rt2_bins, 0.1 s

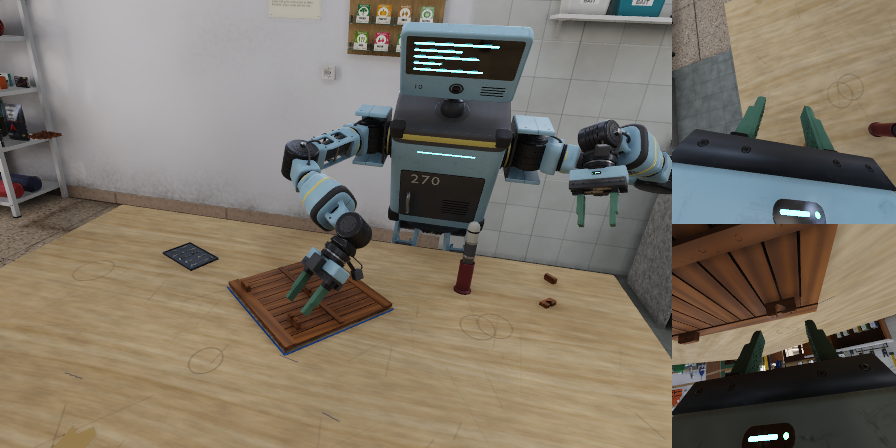R 700 -289 73, 53 -46 -71, 65 76 0, 58. L 492 339 282, 65 -1 -76, -38 -87 -32, 50. Base. Camera 1491 -34 646, -89 -20 -41, -24 97 4

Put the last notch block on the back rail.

0 128 128 131 128 128 128 121 127 128 126 126 130 130 139 128 128 128
